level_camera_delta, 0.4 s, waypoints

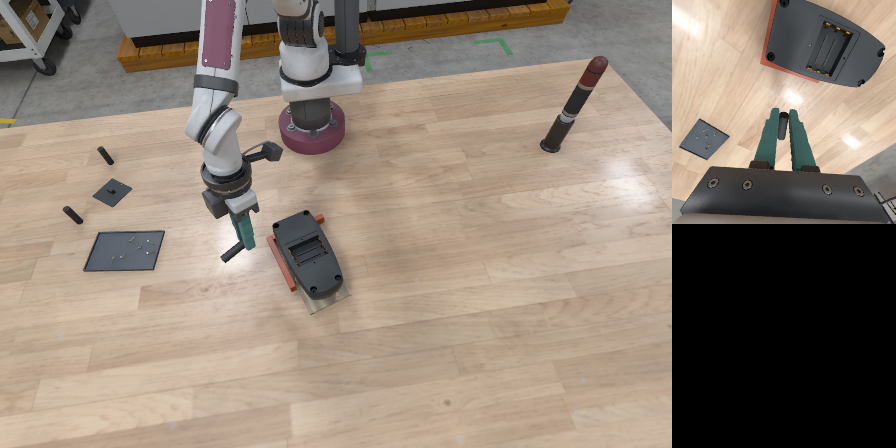R -178 563 352, -5 100 -7, 64 -2 -77, 14. Camera 697, -3 83 56, 100 3 0

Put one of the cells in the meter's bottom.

R601498513506518494486
